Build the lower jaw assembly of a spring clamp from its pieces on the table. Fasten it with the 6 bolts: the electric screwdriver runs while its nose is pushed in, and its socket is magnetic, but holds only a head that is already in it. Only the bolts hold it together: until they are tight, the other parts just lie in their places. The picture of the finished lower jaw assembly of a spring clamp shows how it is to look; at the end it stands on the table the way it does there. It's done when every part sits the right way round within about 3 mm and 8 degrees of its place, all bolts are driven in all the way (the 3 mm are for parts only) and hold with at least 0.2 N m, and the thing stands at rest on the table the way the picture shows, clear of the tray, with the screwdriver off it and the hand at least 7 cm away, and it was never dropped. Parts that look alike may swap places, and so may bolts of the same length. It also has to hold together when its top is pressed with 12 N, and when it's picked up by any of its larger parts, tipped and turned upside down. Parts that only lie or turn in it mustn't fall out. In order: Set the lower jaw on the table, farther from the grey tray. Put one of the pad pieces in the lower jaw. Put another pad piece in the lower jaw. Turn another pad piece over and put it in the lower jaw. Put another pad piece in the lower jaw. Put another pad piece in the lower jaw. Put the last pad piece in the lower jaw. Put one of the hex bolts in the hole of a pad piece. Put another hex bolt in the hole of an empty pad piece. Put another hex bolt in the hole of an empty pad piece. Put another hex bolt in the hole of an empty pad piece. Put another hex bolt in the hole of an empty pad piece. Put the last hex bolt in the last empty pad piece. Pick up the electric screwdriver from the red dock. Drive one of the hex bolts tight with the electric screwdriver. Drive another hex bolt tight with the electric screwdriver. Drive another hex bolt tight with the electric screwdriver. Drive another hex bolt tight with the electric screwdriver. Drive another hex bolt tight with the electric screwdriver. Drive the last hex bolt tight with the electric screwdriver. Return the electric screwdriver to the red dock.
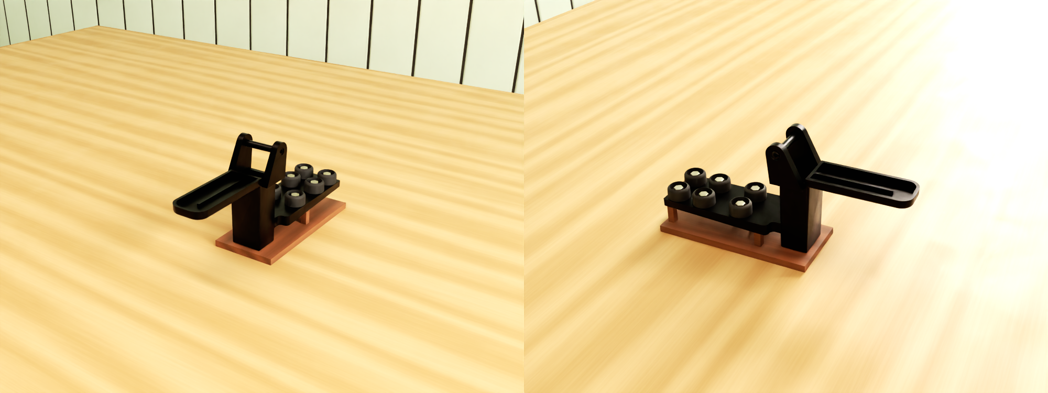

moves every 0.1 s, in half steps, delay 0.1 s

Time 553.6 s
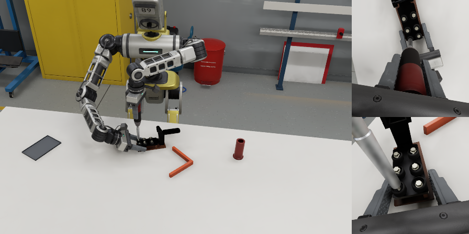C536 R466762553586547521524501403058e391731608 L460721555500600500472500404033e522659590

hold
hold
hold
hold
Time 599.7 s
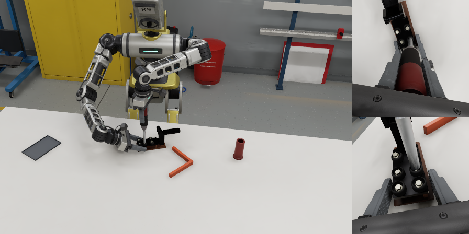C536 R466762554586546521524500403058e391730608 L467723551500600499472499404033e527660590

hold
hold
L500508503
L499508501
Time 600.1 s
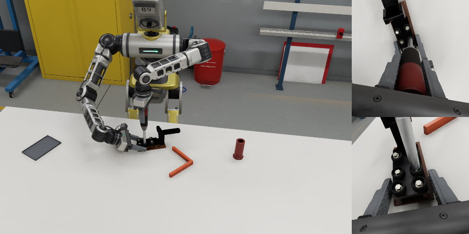C536 R466762554586546521524500403058e391730608 L467723550500600499472499404033e527660590

hold
L499510499
hold
L500510500
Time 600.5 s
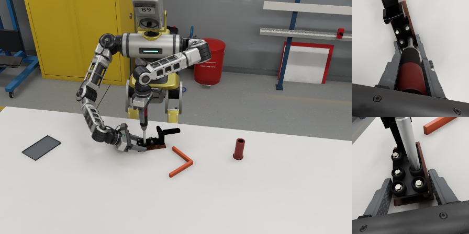C536 R466762554586546521524500403058e391730608 L467723550500600499472500404033e527660590

L500512500
hold
hold
L500510500
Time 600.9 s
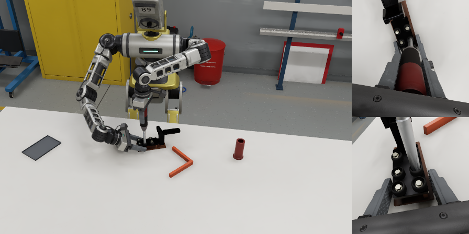C536 R466762554586546521524500403058e391730608 L467724550500600500472500404033e527660589

hold
hold
L500510500
hold
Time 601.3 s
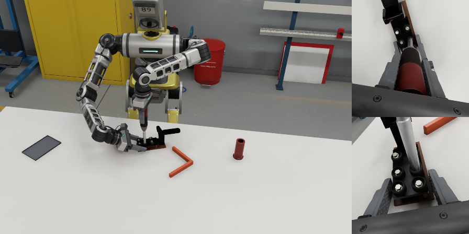C536 R466762554586546521524500403058e391730608 L467724550500600500472500404033e527660589

L500510500
hold
L500510500
hold
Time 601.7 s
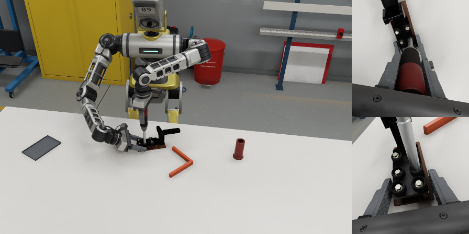C536 R466762554586546521524500403058e391730608 L467724550500600500472500404033e527660589

L500510500
hold
L499510499
L499512501
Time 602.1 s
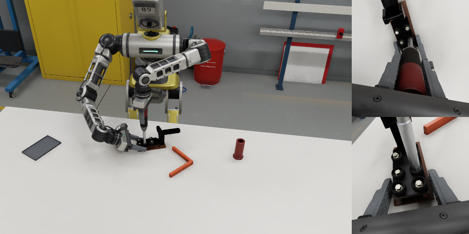C536 R466762554586546521524500403058e391730608 L467724550500600500472500404033e527661589

hold
L500510500
hold
hold
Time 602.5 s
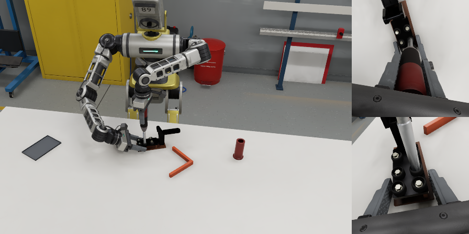C536 R466762554586546521524500403058e391730608 L467724550500600500472500404033e527661589

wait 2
L501512501
hold
L500512500
hold
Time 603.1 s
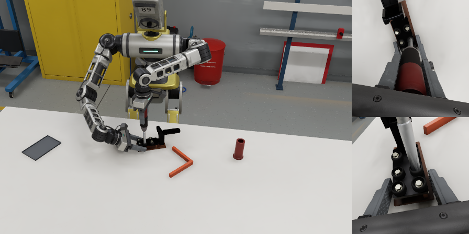C536 R466762554586546521524500403058e391730608 L467725550500600499472499404033e527661589

hold
hold
hold
hold
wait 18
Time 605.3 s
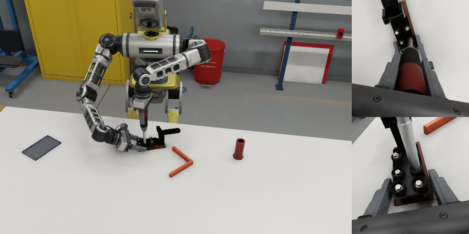C536 R466762554586547521524500403058e391730608 L467725550500600500472500404033e527661589

hold
hold
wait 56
L500506500
L500498500
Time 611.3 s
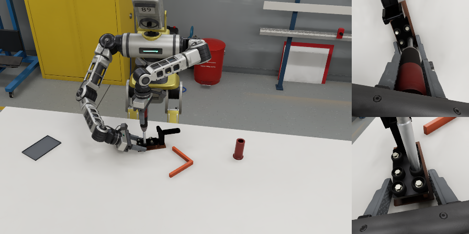C536 R466762554586547521524500403058e391730608 L467725550500600500472500404033e527661589

L506490497503504500500
L511482494506510500500
L522474491510518498500
L534472490514528494500
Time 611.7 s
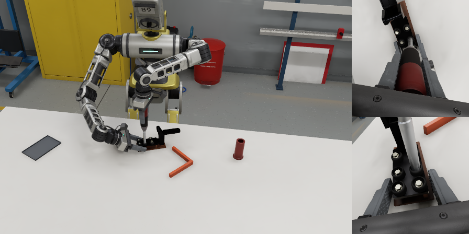C536 R466762554586546521524500403058e391731608 L468723550499600502468501405033e527661589

L527488495513526495500
L517502497507514498500
L508506500
L504506501500502500500
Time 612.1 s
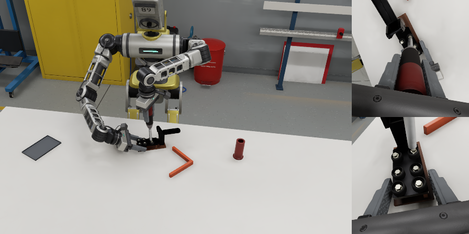C536 R466762554586546521524500403058e391730608 L473720548503599510453510412033e527662589

L500504503
hold
hold
hold
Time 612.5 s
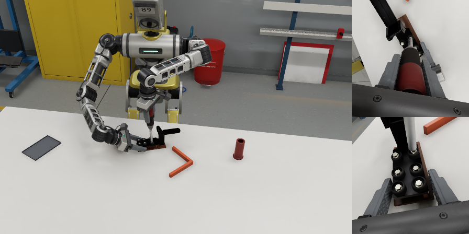C536 R466762554586546521524500403058e391730608 L474721549503599510452510413033e528662589

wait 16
L501500499
L501502499
L503504497
L501504499
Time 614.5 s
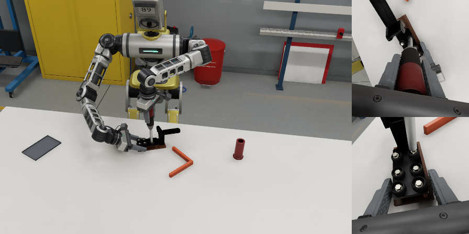C536 R466762554586546521524500403058e391730608 L474721549503599510452510413033e528662589

L503504503497500500500
L506502517486500503500
L509498522480506506500
L506500514487524505500
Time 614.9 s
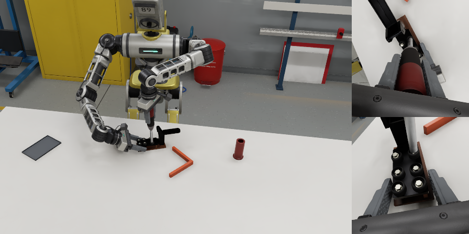C536 R466762554586546521524500403058e391730608 L475722550502600506452506412033e532661589

L500500503497542500500
L500500500499556499500
L500500500499562499500
L500500500500562500500
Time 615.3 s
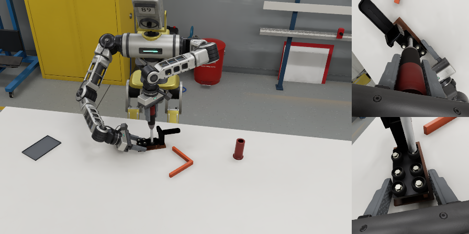C536 R466762554586546521524500403058e391730608 L475722552500600500429500430033e536661590

L500500500500560500500
L500500500499558499500
L500500500499554499500
L500500500500550500500
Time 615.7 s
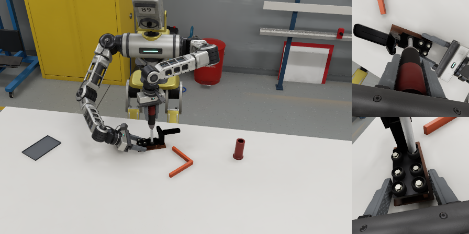C536 R466762554586546521524500403058e391730608 L475722552500600500405500470033e537663589

L500500500500534500500e500498500
L500500500499504499500
L500500500499478499500
L501502499500462500500
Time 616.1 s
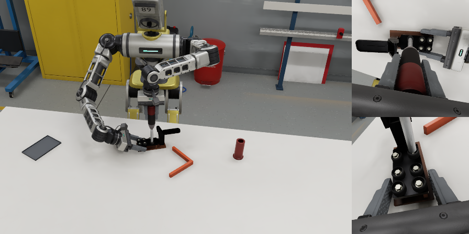C536 R466762554586546521524500403058e391730608 L475722552500600500400500492033e537663589

L501502499500454500500
L501502499501452499500
L500500500500454497500
L500500500499454499500
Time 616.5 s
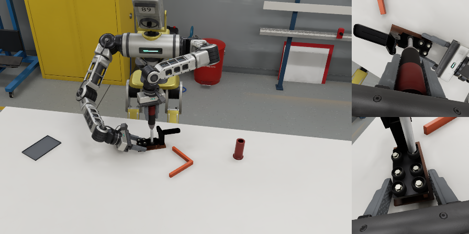C536 R466762554586546521524500403058e391730608 L475722552500600500408500460033e537662590

L500500500500452500500
L500500497500452500500
L499500499499454499500
L500500500499454499500
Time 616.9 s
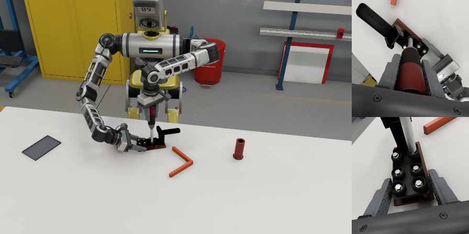C536 R466762554586546521524500403058e391730608 L475722552500600500429500430033e536661590

L500500500500454500500
L501500499500452500500
L501500499500458500500
L500498500499472499500
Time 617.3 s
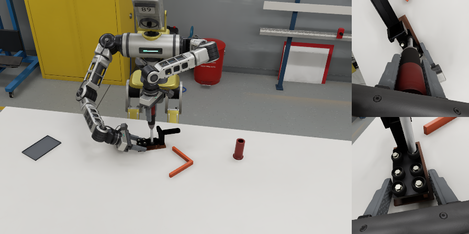C536 R466762554586546521524500403058e391730608 L475722552500600500458500409033e536659590

L500494500499486499500
L500492500500494500500
L500490500500498500500
L499492501
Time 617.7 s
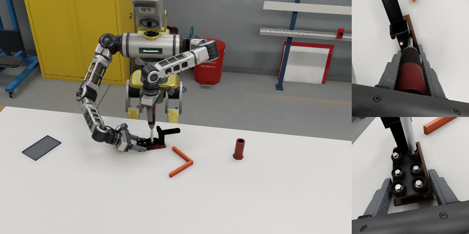C536 R466762554586546521524500403058e391730608 L475722552500600500472500404033e536659591

L497494503
L497496503
hold
L500498503
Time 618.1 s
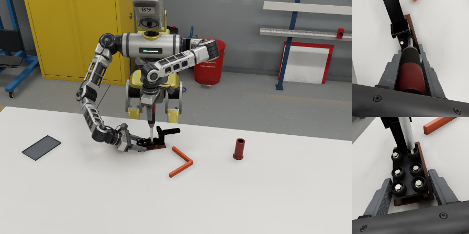C536 R466762554586546521524500403058e391730608 L475721553500600500472500404033e536658591

hold
hold
hold
hold
hold
